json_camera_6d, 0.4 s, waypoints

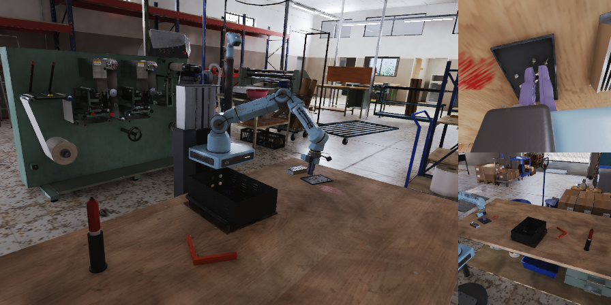R 432 107 1558, -15 96 22, -46 -27 85, 6. Base. Camera 559, 4 -96 -28
{"arm": {"position": [0.432, 0.107, 1.558], "rotation": [-0.874, -0.020, -0.485, -0.464, -0.265, 0.845], "gripper": 0.006}, "base": [0.000, 0.000, 0.000]}

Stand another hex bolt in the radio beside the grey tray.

{"arm": {"position": [0.416, 0.072, 1.642], "rotation": [-0.808, -0.229, -0.543, -0.485, -0.265, 0.834], "gripper": 0.004}, "base": [0.000, 0.000, 0.000]}
